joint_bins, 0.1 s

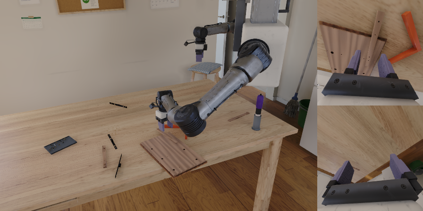R joints 147 88 -148 134 91 -89 45, 329 -400 309, 0 0 -100, 0 -100 0, 94. L joints 49 41 -75 107 57 -87 24, 444 176 80, 1 0 -100, -64 -77 0, 46. Torso joints 542. Base. Camera 160 1301 763, 25 -87 -43, -97 -25 -4

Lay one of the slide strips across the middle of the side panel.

128 128 128 128 128 128 128 255 128 128 128 127 128 129 128 77 128 128 128 128
